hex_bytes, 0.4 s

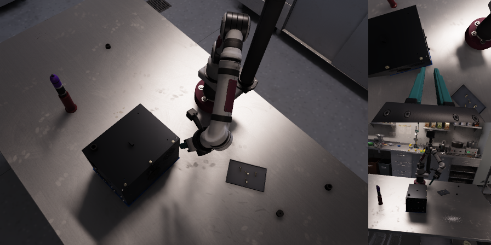R 45 874 399, -28 90 32, 88 11 46, 22. Camera 1078, 4 88 48, 100 -4 0

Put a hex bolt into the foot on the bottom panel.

68DC318AF6B9468BBDB99
